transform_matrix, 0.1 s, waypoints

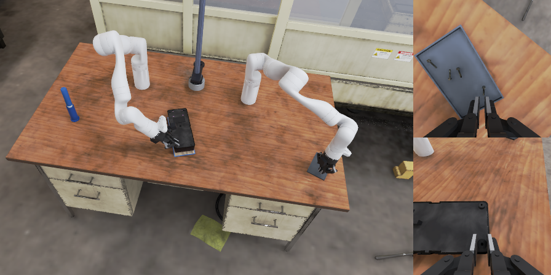R 539 -27 862, -22 61 -76, 94 33 -1, 15. L 532 727 808, -1 0 -100, 82 58 -1, 8. Camera 1488 197 2151, -62 -4 -79, -14 99 5
right matrix: -0.248 0.943 -0.222 0.539 0.723 0.333 0.605 -0.027 0.645 -0.011 -0.764 0.862; gripper: 0.015
left matrix: -0.577 0.817 -0.006 0.532 0.817 0.577 -0.004 0.727 0.000 -0.007 -1.000 0.808; gripper: 0.008

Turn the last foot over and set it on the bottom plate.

right matrix: -0.249 0.943 -0.219 0.539 0.726 0.332 0.602 -0.026 0.641 -0.009 -0.768 0.856; gripper: 0.009
left matrix: -0.579 0.816 -0.004 0.533 0.816 0.579 0.001 0.728 0.003 -0.002 -1.000 0.801; gripper: 0.009
